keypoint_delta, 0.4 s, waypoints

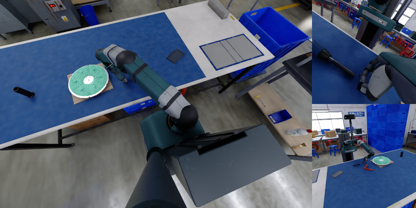R -235 711 476, 27 96 9, 48 -6 -87, 0, tips 18 41 106, 19 53 107, 7 45 63. Base. Camera 721, 0 93 36, 100 0 0

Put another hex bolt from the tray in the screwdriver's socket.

R503509513507499488507497488t501506497i501494496m500500500 B500500500
